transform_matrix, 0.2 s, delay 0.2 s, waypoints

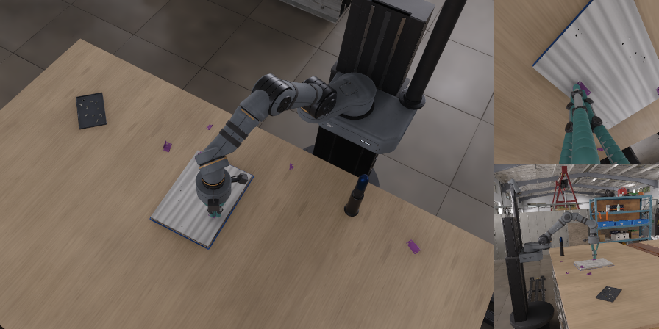R 620 -185 38, 0 0 -100, 6 -100 1, 5. Base. Camera 1207 264 1475, -46 -27 -84, -52 85 2
matrix: 0.998 0.062 0.004 0.620 0.062 -0.998 -0.005 -0.185 0.004 0.005 -1.000 0.038; gripper: 0.005
base: 0.000 0.000 0.000

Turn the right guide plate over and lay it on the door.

matrix: 0.996 0.084 0.003 0.621 0.084 -0.996 -0.018 -0.184 0.001 0.018 -1.000 0.034; gripper: 0.002
